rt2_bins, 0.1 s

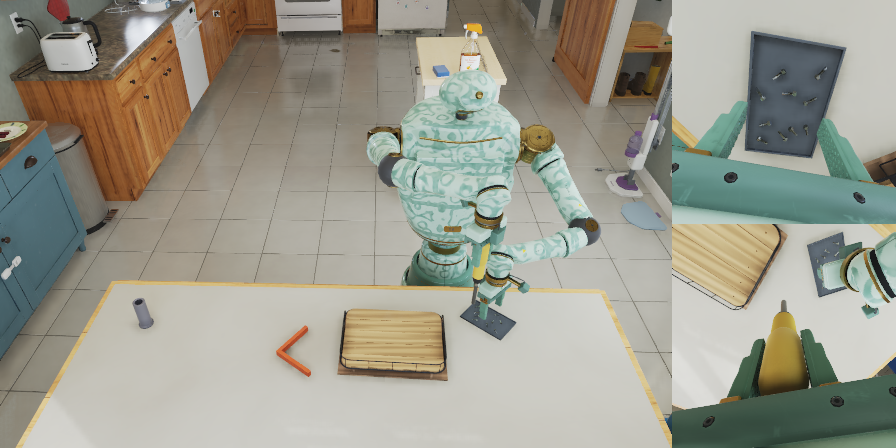R 539 19 359, 0 -1 -100, -71 71 0, 34. L 421 103 50, 1 0 -100, 72 -70 1, 73. Base. Camera 1642 -248 1305, -79 -8 -60, -7 100 -4

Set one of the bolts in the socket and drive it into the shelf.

0 128 128 128 128 128 128 254 129 133 127 128 128 110 153 128 128 128
